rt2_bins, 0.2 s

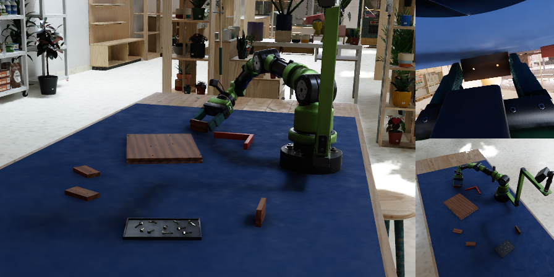R 390 -349 22, 44 74 -50, -86 51 0, 75. Camera -34 1545 434, 20 -95 -23, -98 -21 2

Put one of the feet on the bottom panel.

0 128 128 129 128 128 128 79
